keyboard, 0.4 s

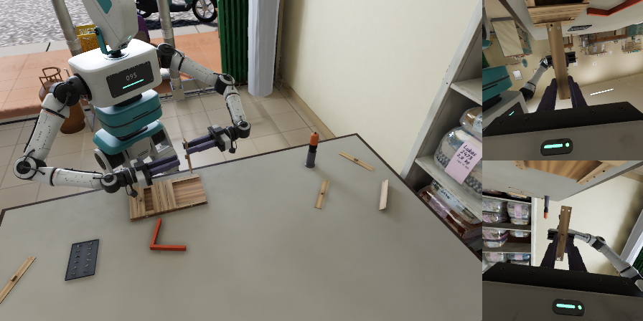R -282 831 945, 87 0 49, -49 0 87, 24. L -229 792 973, -87 0 -49, 49 0 -87, 28. Base. Camera 1761, -1 66 75, 100 2 0

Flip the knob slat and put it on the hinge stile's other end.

R> d6 w3 x4 L> x28
